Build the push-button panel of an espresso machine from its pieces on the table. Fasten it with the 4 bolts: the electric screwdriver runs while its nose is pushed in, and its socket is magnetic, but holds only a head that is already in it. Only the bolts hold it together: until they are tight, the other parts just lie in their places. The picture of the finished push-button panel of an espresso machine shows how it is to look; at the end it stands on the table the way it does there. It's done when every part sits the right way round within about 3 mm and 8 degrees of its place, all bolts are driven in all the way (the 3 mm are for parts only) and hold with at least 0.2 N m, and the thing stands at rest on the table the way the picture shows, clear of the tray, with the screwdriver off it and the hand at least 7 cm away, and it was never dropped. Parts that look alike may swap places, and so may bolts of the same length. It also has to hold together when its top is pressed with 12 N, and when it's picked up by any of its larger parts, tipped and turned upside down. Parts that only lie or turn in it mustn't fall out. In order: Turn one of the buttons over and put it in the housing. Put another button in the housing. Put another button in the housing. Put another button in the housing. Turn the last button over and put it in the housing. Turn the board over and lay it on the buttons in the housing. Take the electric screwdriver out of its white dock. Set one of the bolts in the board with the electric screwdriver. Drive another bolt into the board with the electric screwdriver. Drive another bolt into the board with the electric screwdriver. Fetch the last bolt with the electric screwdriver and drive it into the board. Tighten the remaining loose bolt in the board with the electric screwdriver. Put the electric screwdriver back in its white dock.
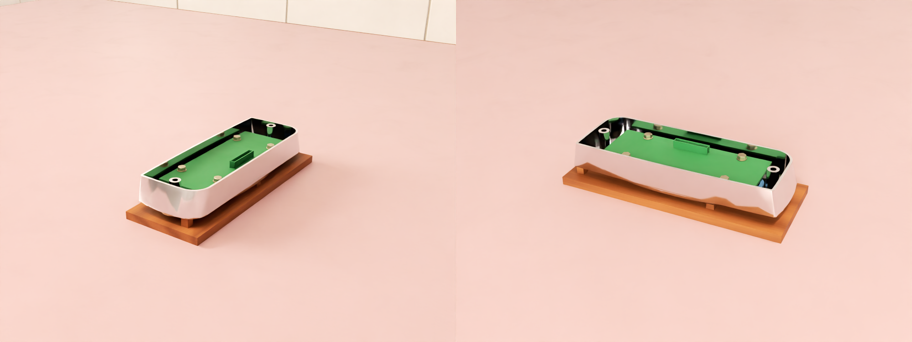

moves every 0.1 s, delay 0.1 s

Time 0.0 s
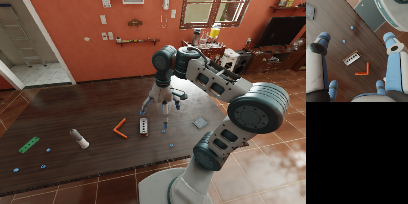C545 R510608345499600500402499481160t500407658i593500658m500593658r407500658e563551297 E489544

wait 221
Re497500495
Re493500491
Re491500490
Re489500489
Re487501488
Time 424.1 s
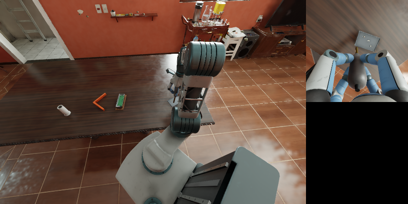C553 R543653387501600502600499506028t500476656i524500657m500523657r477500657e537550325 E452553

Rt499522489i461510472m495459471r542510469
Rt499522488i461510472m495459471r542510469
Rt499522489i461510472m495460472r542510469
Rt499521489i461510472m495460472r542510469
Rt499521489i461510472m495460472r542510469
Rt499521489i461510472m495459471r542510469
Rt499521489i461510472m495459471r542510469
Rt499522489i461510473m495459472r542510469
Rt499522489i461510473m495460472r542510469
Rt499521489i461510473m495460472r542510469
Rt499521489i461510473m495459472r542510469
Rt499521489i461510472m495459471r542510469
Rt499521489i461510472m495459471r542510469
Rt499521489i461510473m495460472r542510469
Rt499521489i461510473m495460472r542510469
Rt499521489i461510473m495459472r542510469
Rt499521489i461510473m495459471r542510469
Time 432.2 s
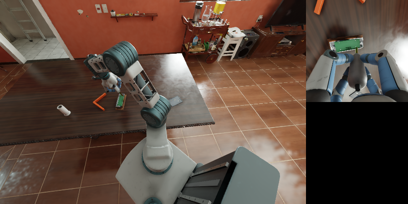C553 R432657399512596527576474560028t500476656i524500657m500523657r477500657e472560342 E452553

Rt499521489i461511474m495459471r542510469
Rt499521489i461511474m495459471r542510469
Rt499521489i461511474m495459471r542510469
Rt499521489i461511474m495459471r542510469
Rt499521489i461511474m495459471r542510469
Rt499521489i461511474m495459471r542510469
Rt499521489i461511474m495459471r542510469
Rt499521489i461511474m495459471r542510469
Rt499521489i461511474m495459471r542510469
Rt499521489i461511474m495459471r542510469
Rt499521489i461511474m495459471r542510469
Rt499521489i461511474m495459471r542510469
Rt499521489i461511474m495459471r542510469
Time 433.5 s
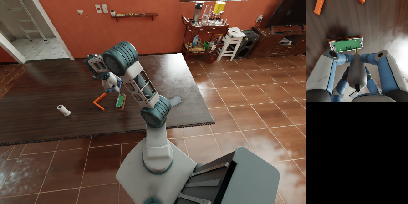C553 R432657399512596527576474560028t500476656i524500657m500523657r477500657e472560342 E452553

Rt499521489i461511474m495459471r542510469
Rt499521489i461511474m495459471r542510469
Rt499521489i461511474m495459471r542510469
Rt499521489i461511474m495459471r542510469
Rt499521489i461511474m495459471r542510469
Rt499521489i461511474m495459471r542510469
Rt499521489i461511474m495459471r542510469
Rt499521489i461511474m495459471r542510469
Rt499521489i461511474m495459471r542510469
Rt499521489i461511474m495459471r542510469
Rt499521489i461511474m495459471r542510469
Rt499521489i461511474m495459471r542510469
Rt499521489i461511474m495459471r542510469
Rt499521489i461511474m495459471r542510469
Rt499521489i461511474m495459471r542510469
Rt499521489i461511474m495459471r542510469
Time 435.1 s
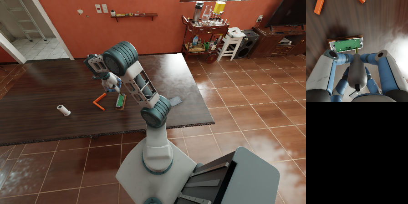C553 R432657399512596527576474560028t500476656i524500657m500523657r477500657e472560342 E452553

Rt499521489i461511474m495459471r542510469
Rt499521489i461511474m495459471r542510469
Rt499521489i461511474m495459471r542510469
Rt499521489i461511474m495459471r542510469
Rt499521489i461511474m495459471r542510469
Rt499521489i461511474m495459471r542510469
Rt499521489i461511474m495459471r542510469
Rt499521489i461511474m495459471r542510469
Rt499521489i461511474m495459471r542510469
Rt499521489i461511474m495459471r542510469
Rt499521489i461511474m494459471r542510469
Rt499521489i461511474m494459471r542510469
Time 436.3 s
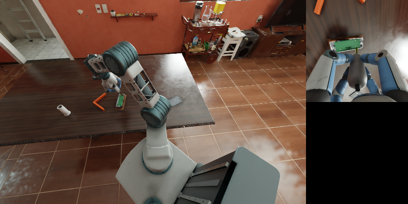C553 R432657399512596527576474560028t500476656i524500657m500523657r477500657e472560342 E452553

Rt499521489i461511474m494459471r542510469
Rt499521489i461511474m494459471r542510469
Rt499521489i461511474m494459471r542510469
Rt499521489i461511474m494459471r542510469
Rt499521489i461511474m494459471r542510469
Rt499521489i461511474m494459471r542510469
Rt499521489i461511474m494459471r542510469
Rt499521489i461511474m494459471r542510469
Rt499521489i461511474m494459471r542510469
Rt499521489i461511474m494459471r542510469
Rt499521489i462511474m494459471r542510469
Rt499521489i462511474m494459471r542510469
R501501500t499521489i461511474m494459471r542510469
R502505500t499521489i461511474m494459471r542510469
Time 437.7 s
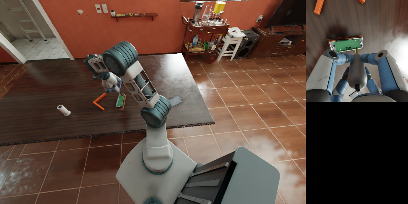C553 R432657399512596527576474560028t500476656i524500657m500523657r477500657e472560343 E452553

R502507500501500500500t499521489i462511474m494459471r542510469
R500505500t499521489i462511474m494459471r542510469
R499502499t499521489i462511474m494459471r542510469
R499501499t499521489i462511474m494459471r542510468
Rt499521489i462511474m494459471r542510468
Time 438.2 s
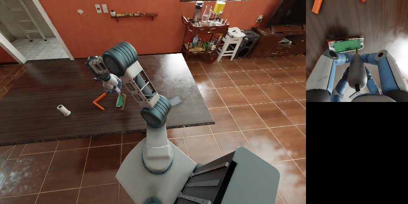C553 R432659399512595528576473560028t500476656i524500657m500523657r477500657e471561343 E452553

R500500499t499521489i462511474m494459471r542510469
R500500499t499521489i461511474m494459471r541510470
R500500499t499521489i461511473m494459471r541510469
R500499498t499521489i462511474m494459471r542510469
R499499498t499521489i462511474m494459471r542510469
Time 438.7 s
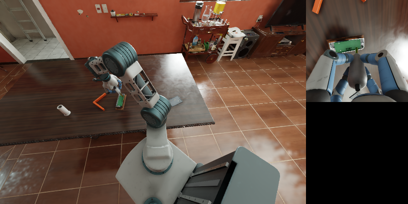C553 R432660399512595528576473560028t500476656i524500657m500523657r477500657e471561343 E452553

Rt499521489i462511474m494459471r542510469
Rt499521489i462511474m494459471r542510469
R499500500t499521489i462511474m494459471r542510469
Rt499521489i462511474m494459471r542510469
R500500501t499521489i462511474m494459471r542510469
